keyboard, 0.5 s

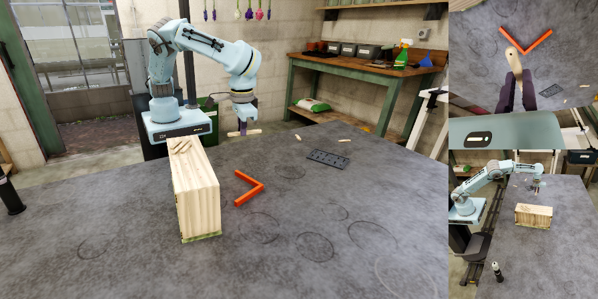R 46 289 657, 1 100 0, -22 0 98, 13. Base. Camera 521, -1 48 88, 100 2 0

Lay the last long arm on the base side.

> a77 f1 s60 e26 x3
